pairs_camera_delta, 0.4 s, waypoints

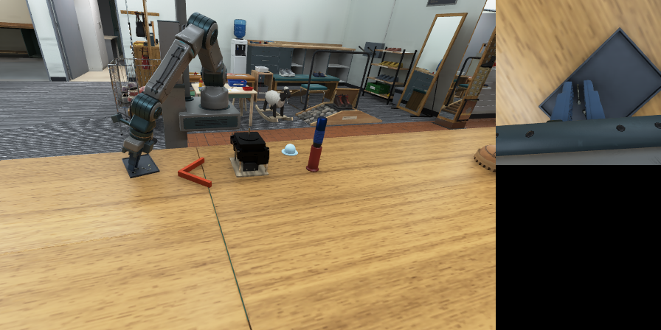R -396 1 884, -40 79 47, 11 -47 88, 14. Base. Camera 458, 6 -88 -47

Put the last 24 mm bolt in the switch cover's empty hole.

position x=+1 y=-2 z=-2 rotation rx=-0.2 ry=+0.1 rz=-0.1 grip=-4 | base forward=+0 left=+0 turn_left=+0.1
